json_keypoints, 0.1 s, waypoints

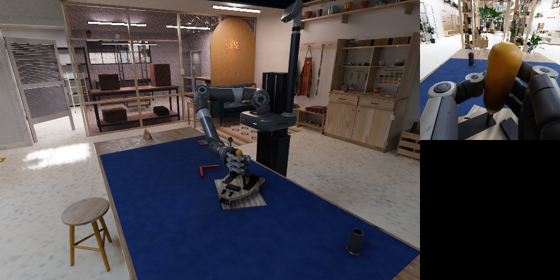R 463 369 195, 1 100 2, 100 -1 0, 0, tips 0 -6 168, 30 11 173, 0 13 174, -30 15 175. Base. Camera 1134 1188 690, -47 -82 -33, -86 50 -2
{"arm": {"points": [461.6, 249.2, 192.6, 452.9, 369.3, 194.5, 472.9, 369.1, 194.5], "thumb": [0.0, -6.2, 167.7], "index": [30.3, 11.1, 173.1], "middle": [0.0, 12.6, 174.4], "ring": [-30.3, 14.6, 175.0]}, "base": [0.0, 0.0, 0.000]}

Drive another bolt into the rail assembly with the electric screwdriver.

{"arm": {"points": [461.9, 248.5, 190.5, 453.3, 368.6, 192.3, 473.3, 368.3, 192.2], "thumb": [0.0, 0.5, 166.1], "index": [30.3, 8.2, 173.0], "middle": [0.0, 7.2, 173.2], "ring": [-30.3, 6.7, 172.2]}}
